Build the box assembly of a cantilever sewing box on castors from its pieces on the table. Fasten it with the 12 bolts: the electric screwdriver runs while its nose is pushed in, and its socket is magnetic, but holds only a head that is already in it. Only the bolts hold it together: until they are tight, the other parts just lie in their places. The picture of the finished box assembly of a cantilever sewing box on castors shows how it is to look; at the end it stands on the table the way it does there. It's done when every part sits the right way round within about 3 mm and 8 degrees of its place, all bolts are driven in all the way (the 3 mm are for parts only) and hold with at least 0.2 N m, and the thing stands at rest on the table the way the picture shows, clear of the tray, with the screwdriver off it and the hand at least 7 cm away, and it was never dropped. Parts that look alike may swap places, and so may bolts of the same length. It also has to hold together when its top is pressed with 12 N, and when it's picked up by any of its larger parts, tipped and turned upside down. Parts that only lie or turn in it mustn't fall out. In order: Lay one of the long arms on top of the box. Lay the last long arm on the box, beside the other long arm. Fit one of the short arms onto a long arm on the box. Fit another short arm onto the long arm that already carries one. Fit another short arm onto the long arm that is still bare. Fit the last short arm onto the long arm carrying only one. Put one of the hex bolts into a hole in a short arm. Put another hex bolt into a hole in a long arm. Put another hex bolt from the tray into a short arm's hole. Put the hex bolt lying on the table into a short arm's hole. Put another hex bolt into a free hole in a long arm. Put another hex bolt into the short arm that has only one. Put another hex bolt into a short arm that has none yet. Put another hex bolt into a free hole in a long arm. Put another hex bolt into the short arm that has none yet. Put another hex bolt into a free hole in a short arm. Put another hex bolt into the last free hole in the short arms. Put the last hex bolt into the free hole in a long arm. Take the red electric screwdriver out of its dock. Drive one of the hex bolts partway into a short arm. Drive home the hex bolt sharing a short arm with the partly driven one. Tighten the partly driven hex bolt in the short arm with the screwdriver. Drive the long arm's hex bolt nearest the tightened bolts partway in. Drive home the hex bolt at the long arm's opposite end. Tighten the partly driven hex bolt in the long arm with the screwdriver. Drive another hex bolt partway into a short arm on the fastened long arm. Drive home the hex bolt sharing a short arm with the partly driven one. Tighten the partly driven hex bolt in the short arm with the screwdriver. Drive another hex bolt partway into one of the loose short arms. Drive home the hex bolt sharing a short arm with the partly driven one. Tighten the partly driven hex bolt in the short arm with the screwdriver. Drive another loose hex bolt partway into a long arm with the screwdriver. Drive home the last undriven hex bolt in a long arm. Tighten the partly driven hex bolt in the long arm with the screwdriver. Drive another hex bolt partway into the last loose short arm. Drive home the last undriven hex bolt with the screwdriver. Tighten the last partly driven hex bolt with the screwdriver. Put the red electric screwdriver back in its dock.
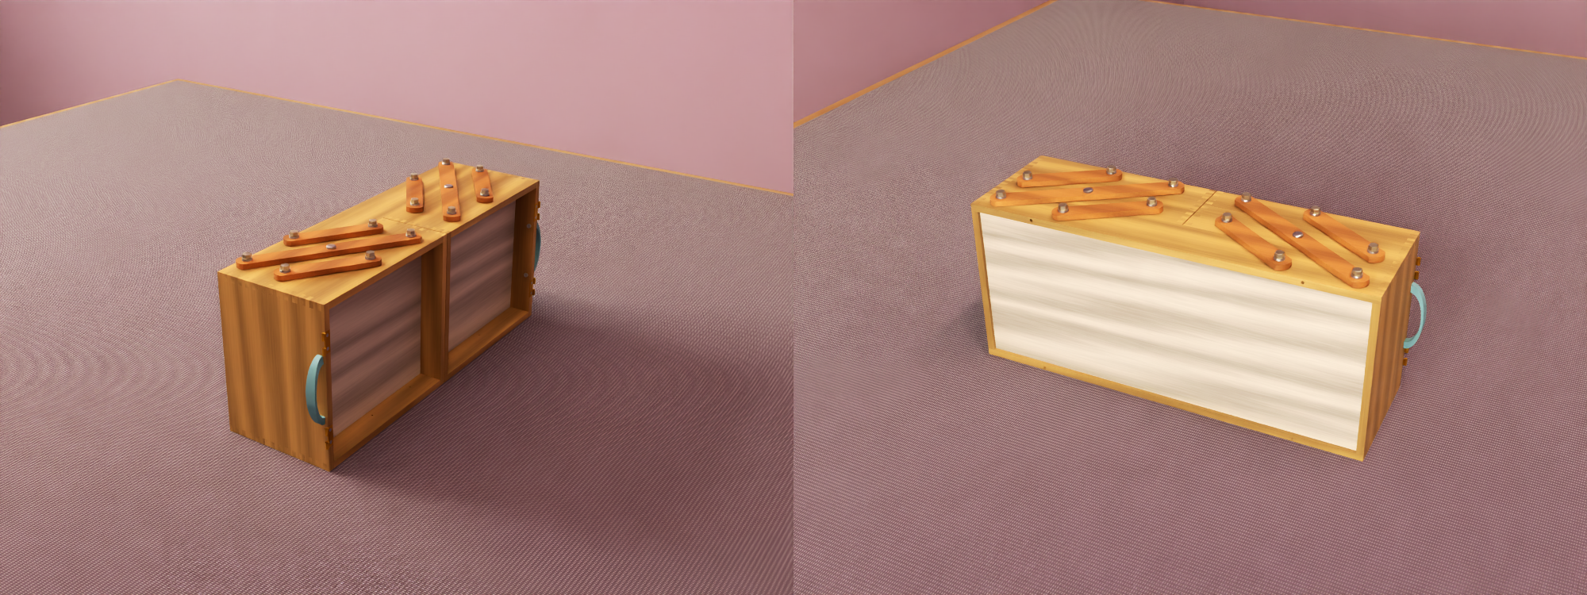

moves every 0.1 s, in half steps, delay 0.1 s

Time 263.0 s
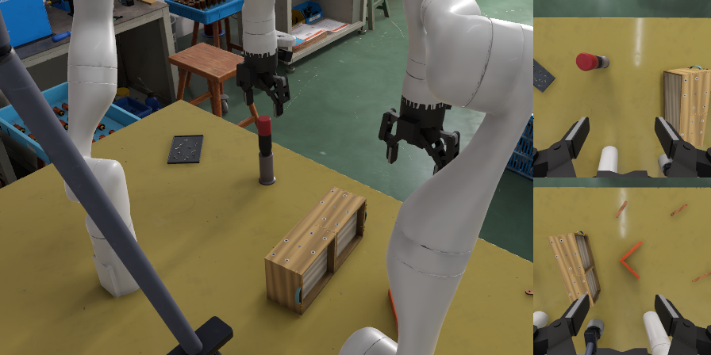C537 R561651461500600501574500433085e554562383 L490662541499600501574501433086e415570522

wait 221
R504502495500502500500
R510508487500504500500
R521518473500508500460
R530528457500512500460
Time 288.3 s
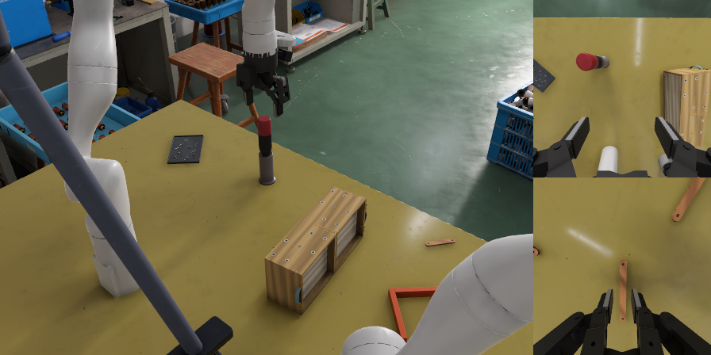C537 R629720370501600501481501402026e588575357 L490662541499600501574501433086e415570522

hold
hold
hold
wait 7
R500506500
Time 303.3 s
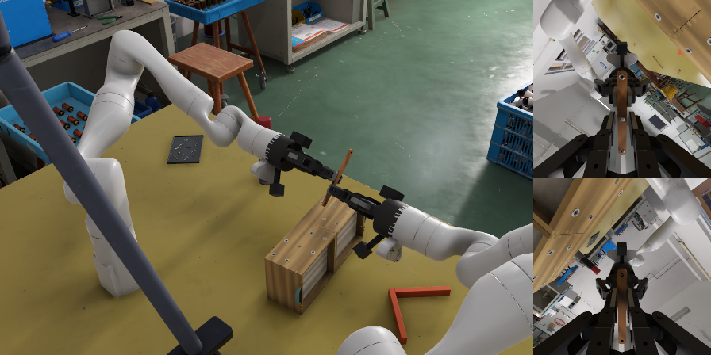C537 R529678479426501567452429448012e621617389 L526673486573499432549570551014e406642577

L500500500500500500494
hold
hold
hold
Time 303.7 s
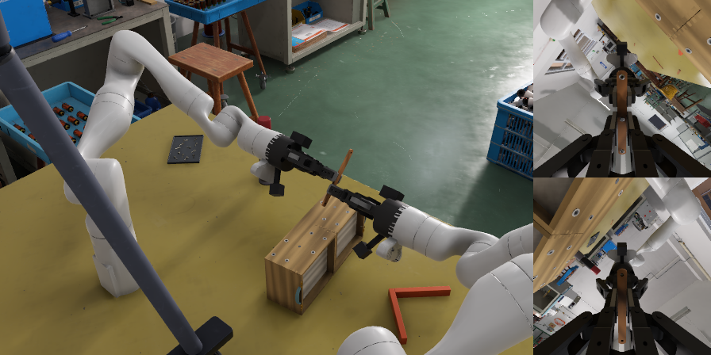C537 R529678479426501567452429448012e621617389 L526673486573499432549570551012e406642577

L500500500500500500497
L500500500500500500497
L500500500500500500497
L500500500500500500504
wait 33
R500500500500500500514
hold
hold
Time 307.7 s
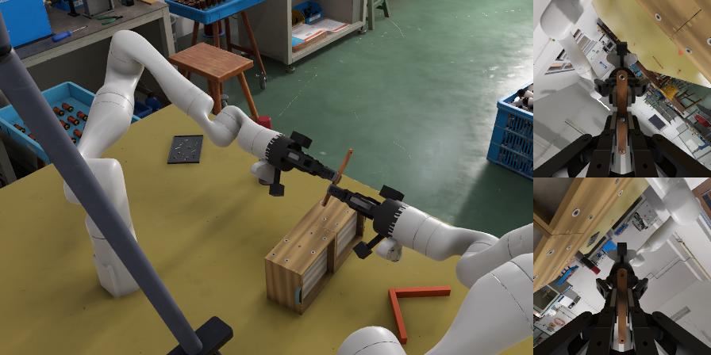C537 R529678479426501567452429448012e621617389 L526673486573499432549571551012e406642577

hold
hold
hold
R502500497 L499500502
R509500492 L496500505
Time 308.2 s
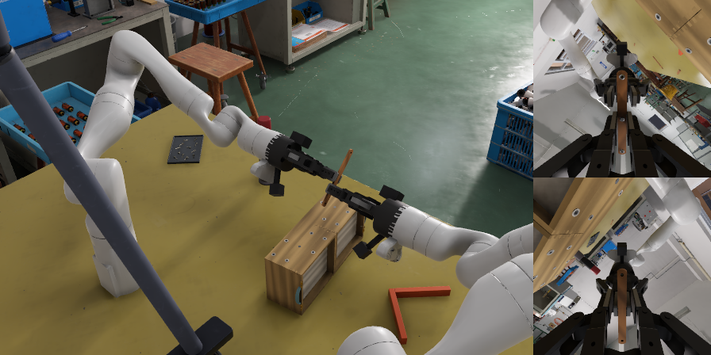C537 R529678479426501567452429448026e621617389 L526673486573499432549570551012e406642577

R521502486497500500500 L494498508502500504500
R535504477494500498500 L494494508505500506500
R553510467486502495500 L496490505509500512500
R568518457478502493500 L499488502511500518500
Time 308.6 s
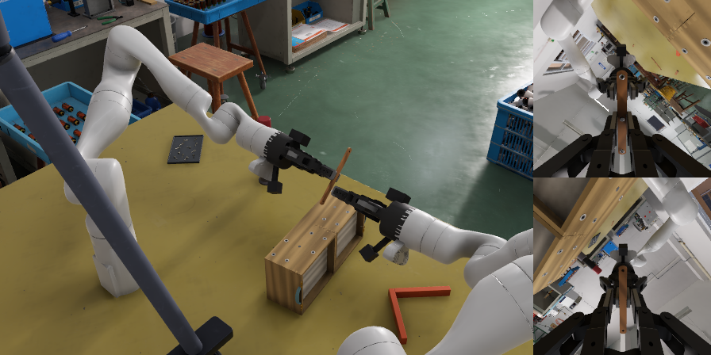C537 R533679476426503567451429449026e621615385 L525672488573501432547571552012e405637576

R579524452470502493500e451414462 L501490496513498525500
R586526453467502490500 L501496488518498529500
R585526454466502489500 L498504483519498532500
R587526456466504489500 L492512481520498533500
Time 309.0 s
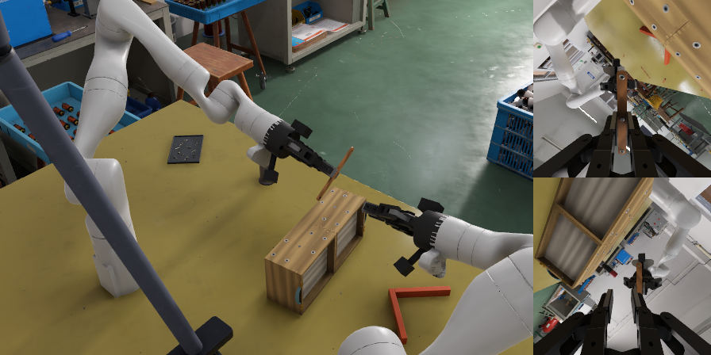C537 R549683467428520567446423465026e613599376 L525671487572520433535572559012e407611566

R585524454466504489500 L486520482520498533500
R586526453464506488500 L486520479520498530500
R588530451464506488500 L485520481520496530500
R589532452465508486500 L485520481520496530500
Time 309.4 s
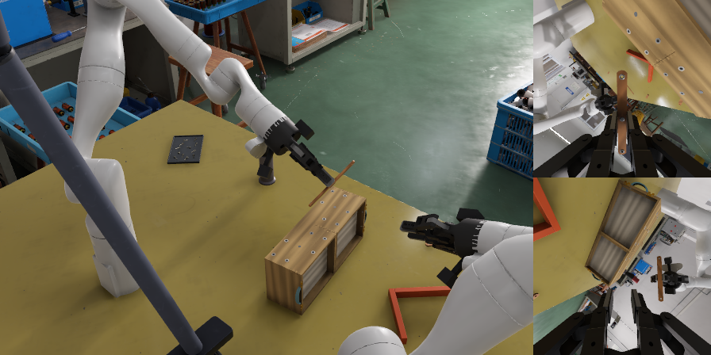C537 R567688457433541562439422486026e602587373 L523674483565544439518570569012e414586545

R589530452465508486500 L483520482520496530500
R588528454465510486500 L483520482520496530500e536432374
R584528456468510486500 L483520479519496527500e534444373
R573526460473510487500 L485518481519494525500
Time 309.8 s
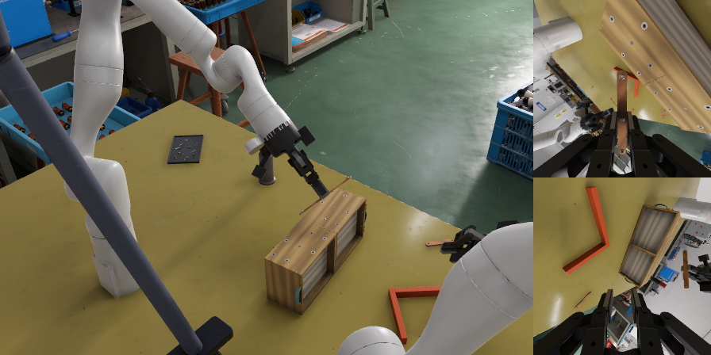C537 R585694447442561554432427509026e596582374 L520678479555565448501562579012e421569521

R567522465474510488500 L487516485519494525500e522470406
R565520467474510488500 L488514486517496523500e522478419
R567520465474510488500 L487512487516496522500
R568520464475510486500 L487514487516496522500e516490439
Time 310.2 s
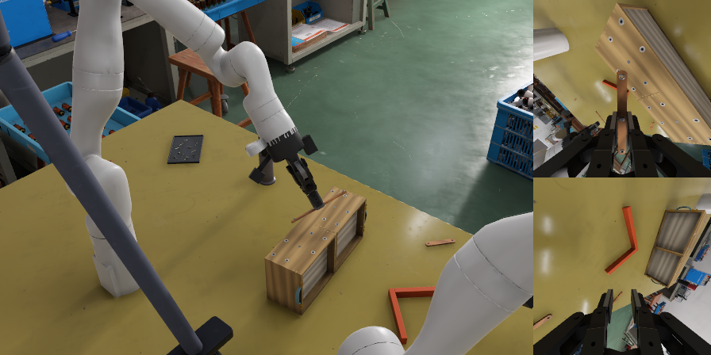C537 R600699439451575545428436528026e593580377 L517681475545579458489551585012e426563501

R569522462475510486500 L487514487517494521500
R568520461477512487500 L488514486517496521500e518494451
R568522461478512486500 L488512486517496521500
R565522464478512486500 L488514486517494521500e523500460
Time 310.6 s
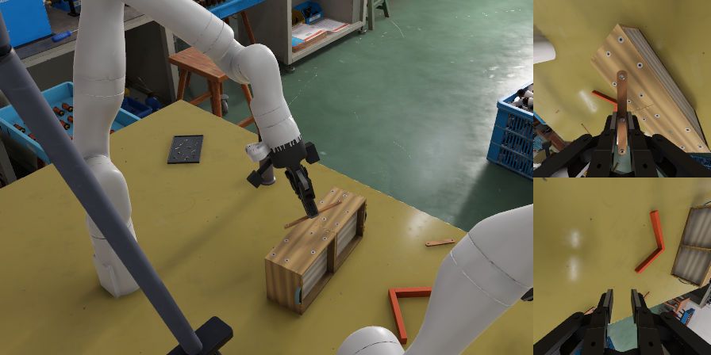C537 R614703431462585535426449544026e593580380 L514684473533589469479539590012e430561490

R563522467478512486500 L487516485517494521500
R564522466478512486500 L485514483517494521500e529504459
R566522463479512484500 L485518483520494523500
R570522461478514483500 L485520483521494526500e546510452
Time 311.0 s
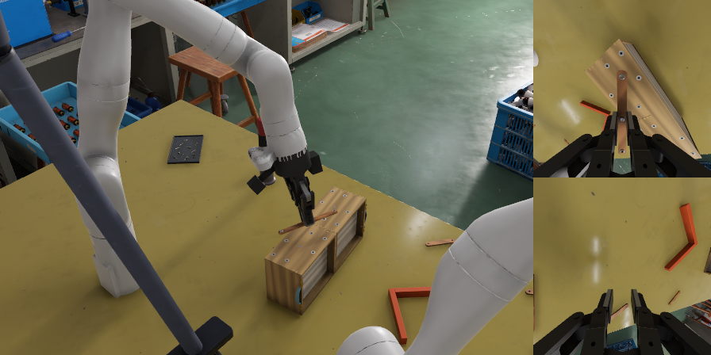C537 R628707423473593524426464557026e593581384 L512687469521596480470525592012e434561483

R578524457477516480500 L487526485522494524500
R585526454476518479500 L487526487519494522500
R584528453476518479500 L488530489515496517500
R576530460477516480500e508524546 L493530492509498512500
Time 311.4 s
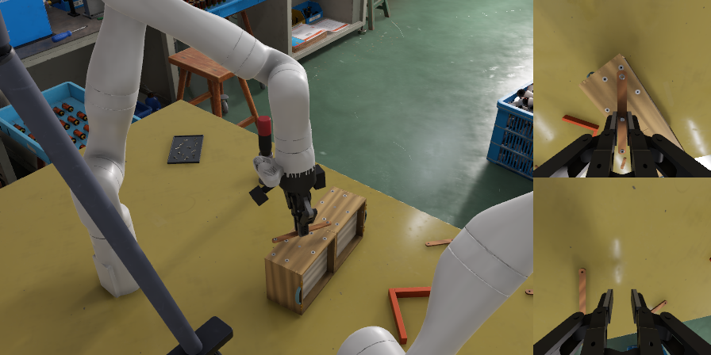C537 R644712414488599511430483570026e594584390 L509691466505600495464507593012e443564474

R557534471484512485500 L495528494
R536538480488508489500 L498522499
R519530492 L498512499
R506520499
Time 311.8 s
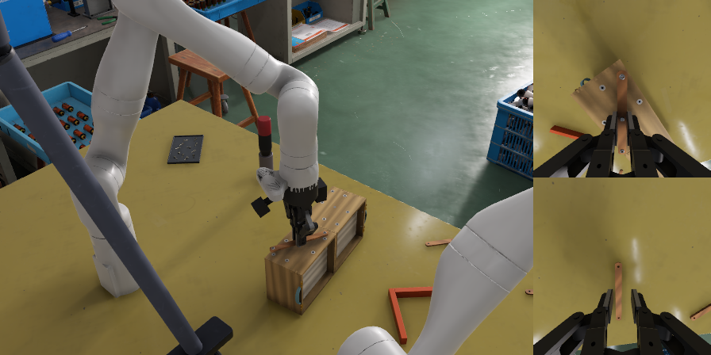C537 R656719407499600500436499577026e597589397 L508697465500600499463501593012e449566472

R500512500 L500500500
hold
hold
hold
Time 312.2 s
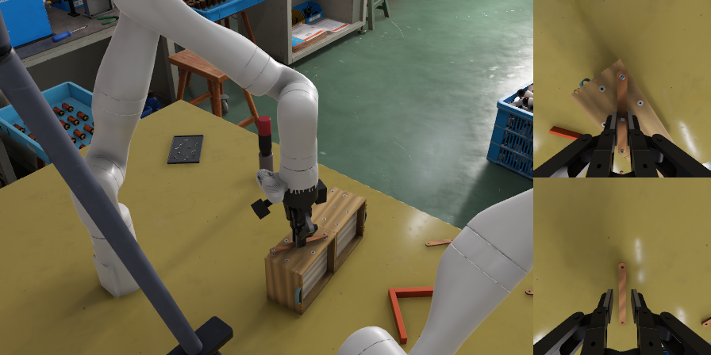C537 R657722407500600499436500577026e598591398 L508697465500600499463501593012e449566472

hold
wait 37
R500502500
R500508500
R500518500
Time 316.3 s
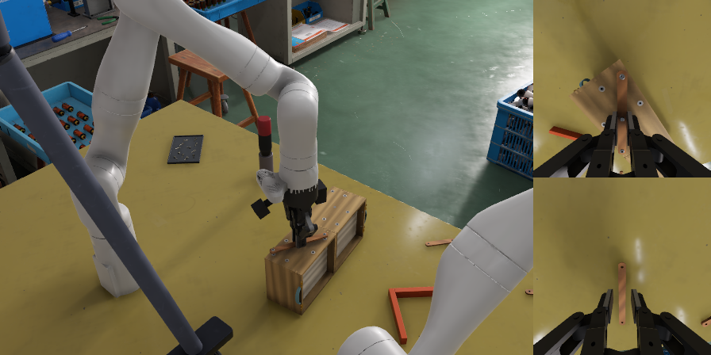C537 R657722407500600499436501577026e598591398 L508697465500600499463501593012e450566472

R500528500
R500530500
R498530499500500500494
R498526499
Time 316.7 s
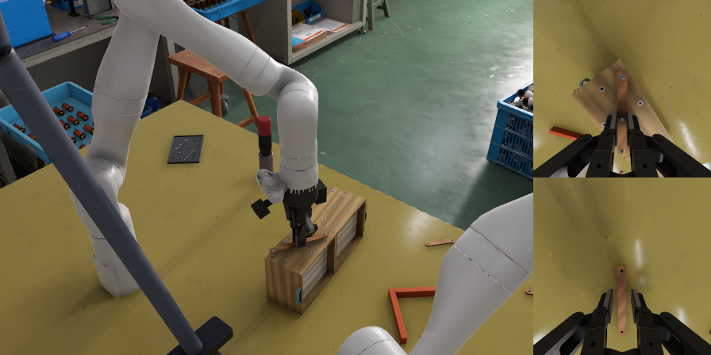C537 R657727407500600499436500577026e600593399 L508697465500600499463501593012e449566472

R498518499
R500508500500500500505
hold
hold
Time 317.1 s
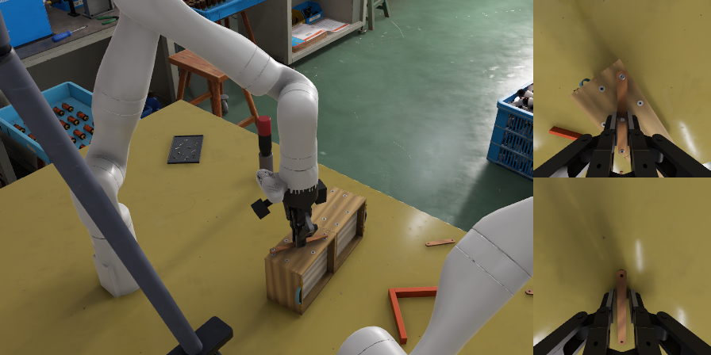C537 R657730407500600499436500577020e602595399 L508697465500600499463501593012e449566472

R500500500500500500494
hold
hold
hold
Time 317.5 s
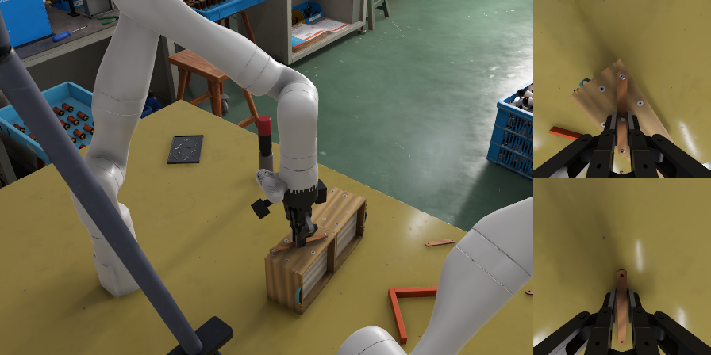C537 R657730407500600499436500577015e602595399 L508697465500600499463501593012e450566472

R500500500500500500494
hold
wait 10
L500504500
L501506498
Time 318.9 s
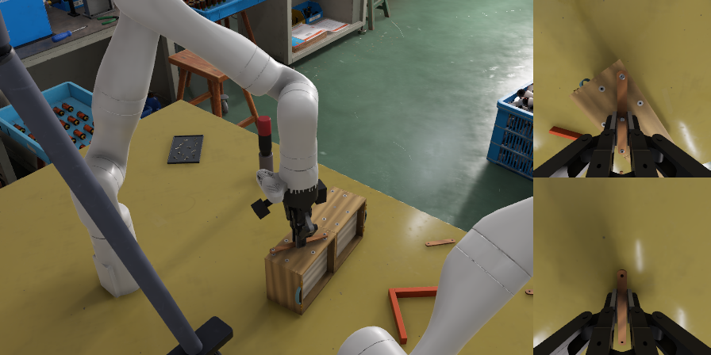C537 R657730407500600499436500577012e602595399 L508697465500600499463501593012e450566472

L500508500
L500508500
L500508500
L501508498
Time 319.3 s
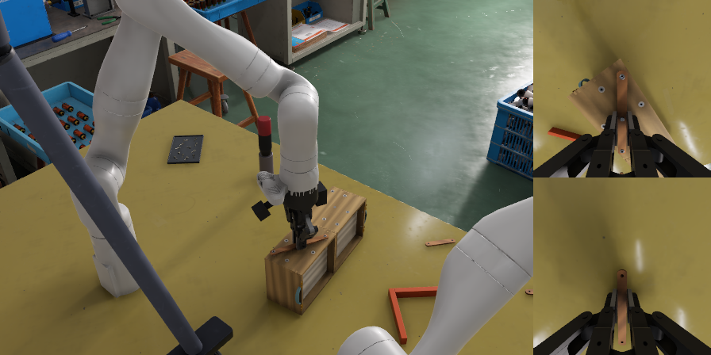C537 R657730407500600499436500577012e602595399 L508699465500600499463501593012e451567472

L501508498
hold
hold
hold
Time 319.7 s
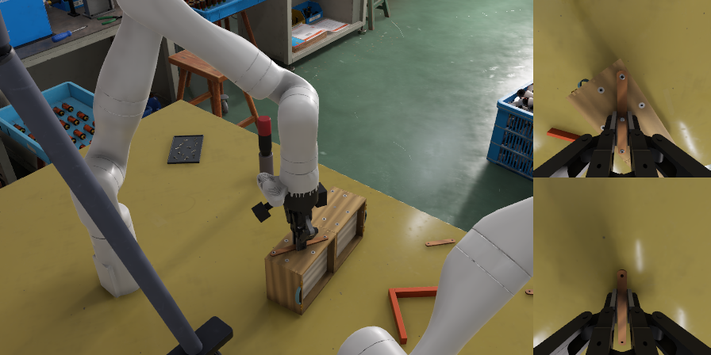C537 R657730407500600499436500577012e602595399 L508699465500600499463501593012e451567472

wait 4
Le505502506
hold
hold
hold
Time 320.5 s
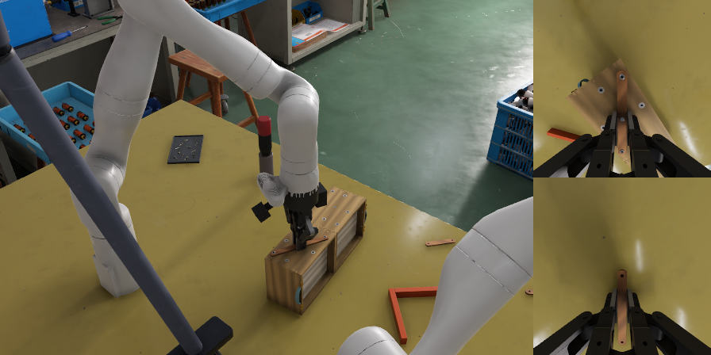C537 R657730407500600499436500577012e602595399 L508699465500600499462501593012e451567473

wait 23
L501504498
L500502500500500500515
R500496500 L500500500500500500506
R500490500
R498478503 L500498497
R491468508503502502500 L500496497
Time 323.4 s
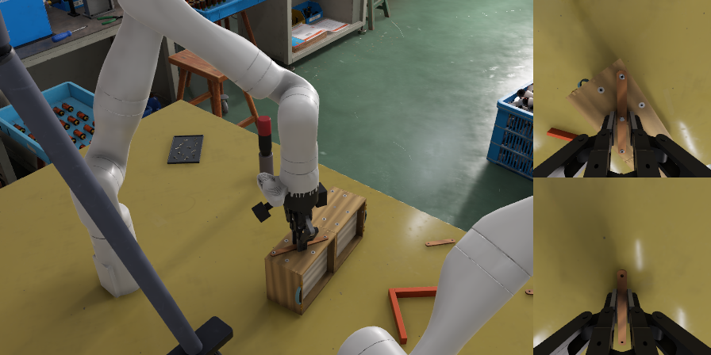C537 R657729407500600499436500577012e602595399 L508699465500600499462501593018e451567473

R472458517507504508500 L501488498
R452456524511506516500 L502482501498498499500
R432458533514508521500 L504474505495494496500
R421460541517512523500 L507472508490490493500
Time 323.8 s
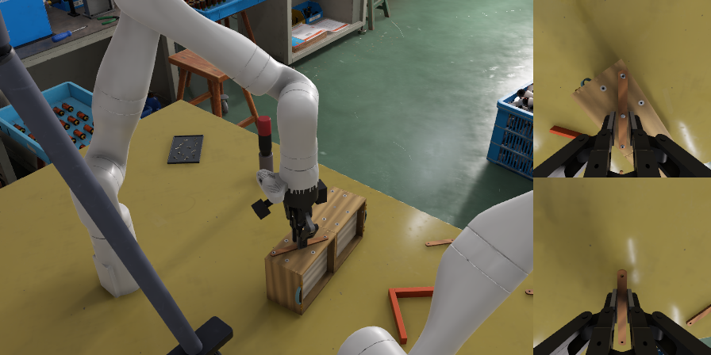C537 R650721411493600505439492579011e598590396 L508697465501600498462502592018e450566473

R415460546519514525500 L510474510487488487500
R412458549521514529500 L509480512484484485500
R410456552521514531500 L509484512479480484500
R408456551521514531500 L513486513476476482508
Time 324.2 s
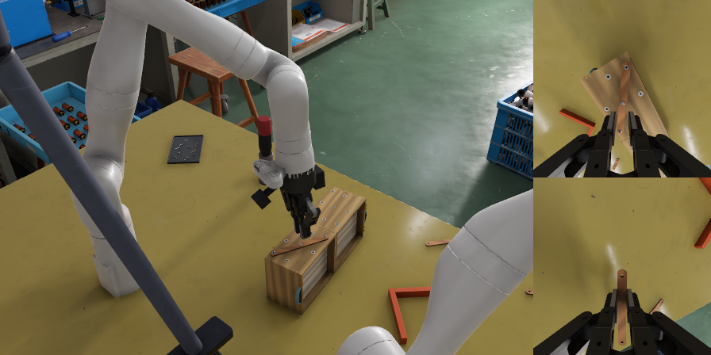C537 R632712420476595519450471582011e594584391 L510692467510599489453515587018e443563476

R410456549520512530500e489486484 L513488513475476481500
R414460547520510530500 L513486513475478481500
R412462546519510532500 L512486511473480482500
R409462546519512532500 L514486511472478484500e478500549
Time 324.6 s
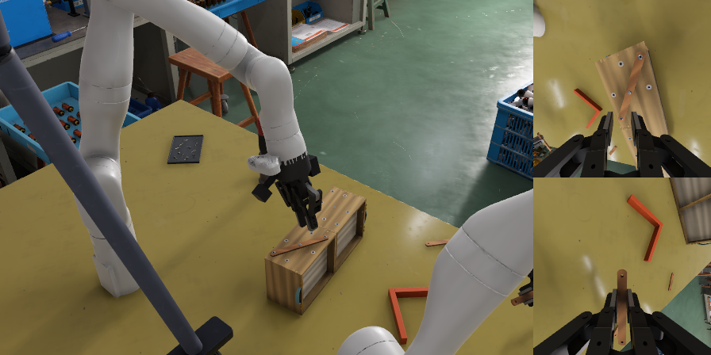C537 R613703431460585534465451580012e591581387 L513689470526593475443536574026e436562482

R405460548519512532500 L516488512471478485500
R406458551517512533500 L514488511471480485500
R410458549516510535500 L513488513471482485500e489508554
R418460548516508532500 L515486514468482486500
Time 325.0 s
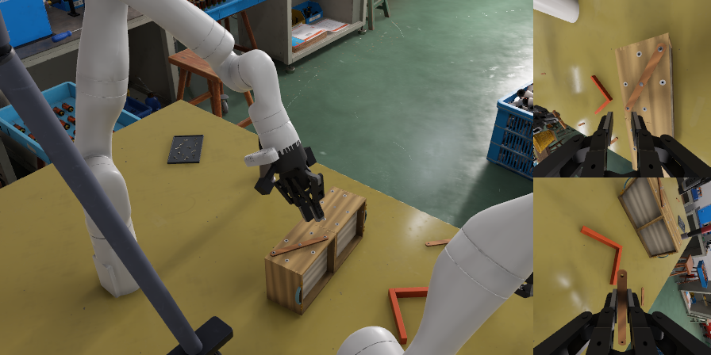C537 R594695441445569548485436576012e590579385 L516686472540584463438555556026e432562491

R418460545516508532500 L513486515467482487500
R412458549515508534500 L515488514467482487500
R406458551516508535500 L513486513466484489500
R403460552515508537500 L513484515466484489500
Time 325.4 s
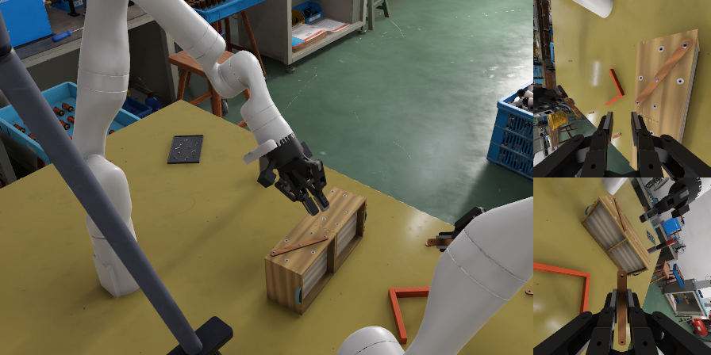C537 R576687451435550557505428569012e591580384 L519683476553570452437570534026e431564502

R406460547513506535500 L512486514466484489500
R414460543513504533500 L510488513466486489500
R417458542513504533500 L512486514464488490500
R416458544513504535500 L513486515462490491500
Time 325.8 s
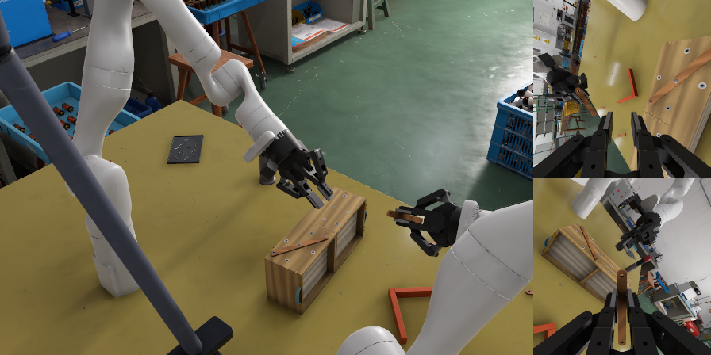C537 R557678460428527563525425561012e594583387 L521680479563554444440580510026e431569515

R419460544513504533500 L513486513462490491500
R431468538511504528500 L513486513463490492500
R447474527507502523500 L512486511463492492500
R462482516507502518500 L513486515463492492500
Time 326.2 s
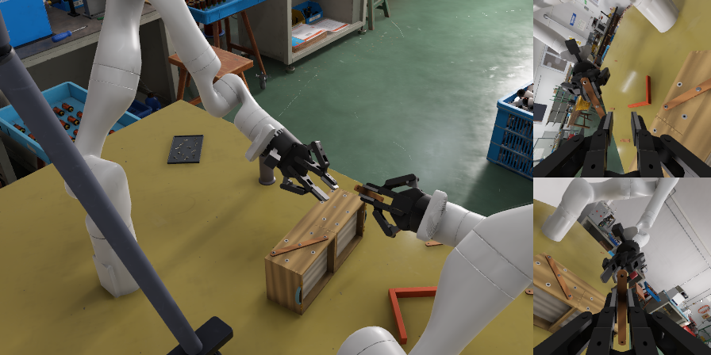C537 R541671469425506566542428555012e599589392 L524677482569534437445582484026e433578530

R478490509 L513486515462494491500
R492498504502500504500 L513486513463496492500
L513488513465496493500
R500500500 L515488507466498495500
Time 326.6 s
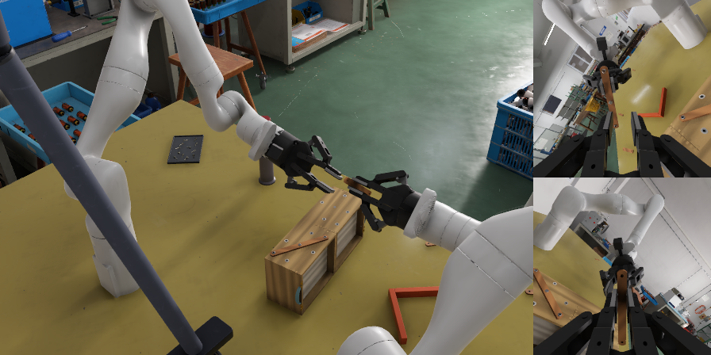C537 R538669471425500567547429553012e602593396 L527674485574514434451578461026e435590545

L519492502471498495500
L519494495481498495500
L517496488490500497500
L514496488494500498500
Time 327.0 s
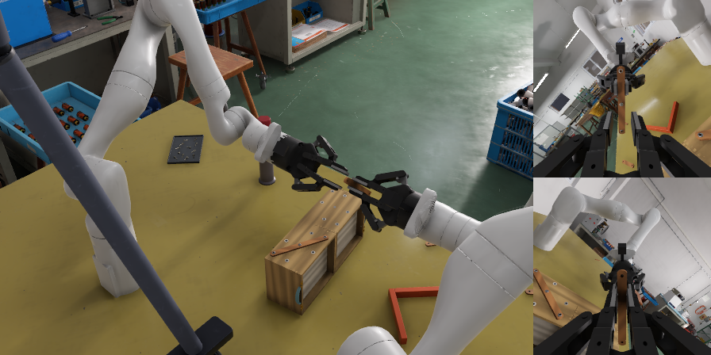C537 R537668471425500566547429553012e602593396 L530672485575500433454571447026e439602554

L509500492
hold
L501500498
hold
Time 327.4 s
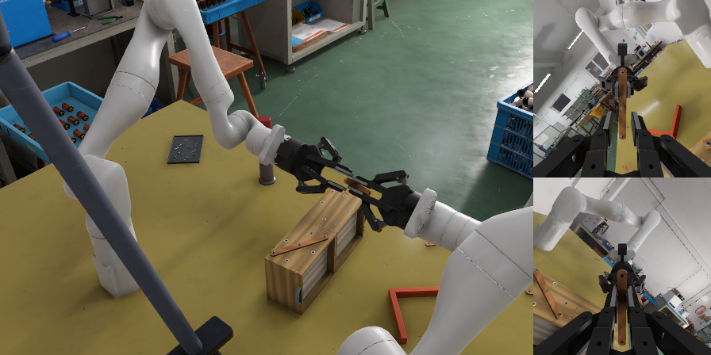C537 R537669471425500566547429553012e602593396 L532672484575498433454570446026e441604555

hold
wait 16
L502500497
L506500495502500501500
L513500487
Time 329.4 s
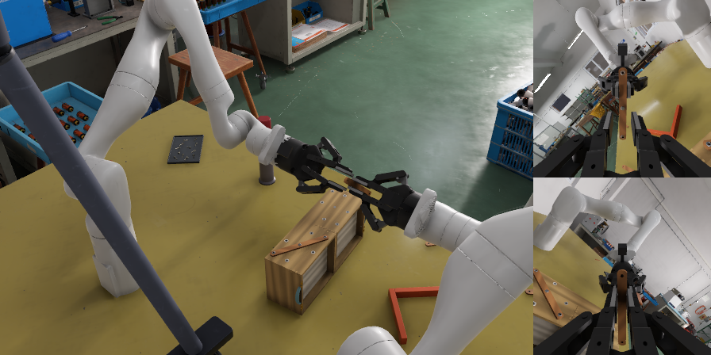C537 R537669471425500566547429553012e602593396 L532672484575498434454571446026e441604555

L515498484502500501500
L515500481
L514500485502498501494
L511498488
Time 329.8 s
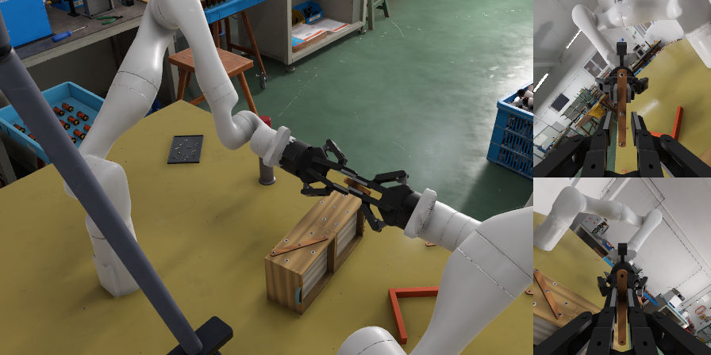C537 R537669471425500566547429553012e602593396 L535672481574499433453571447026e444603553

L507498490
L505500496
hold
hold
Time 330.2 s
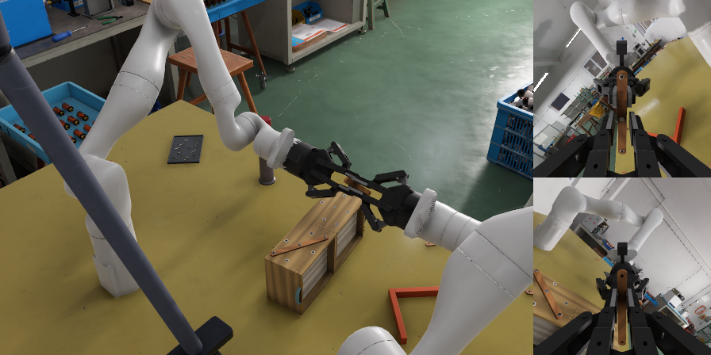C537 R537669471425500566547429553012e602593396 L537672479575500434453571447020e446603552

L500500500500500500495
hold
L500500500500500500493
hold
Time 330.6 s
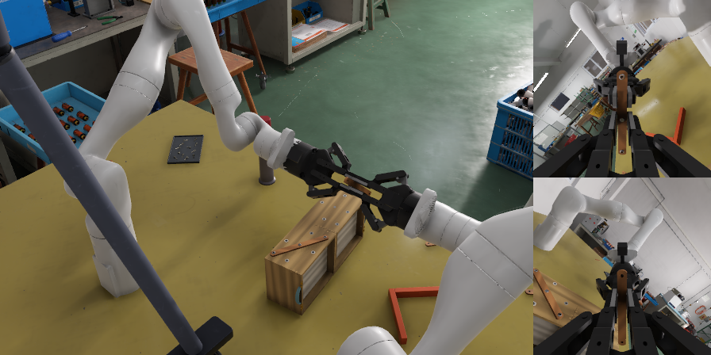C537 R537669471425500566547429553012e602593396 L537672479575500434453571447015e446603552

hold
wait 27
R500500500500500500514
hold
hold
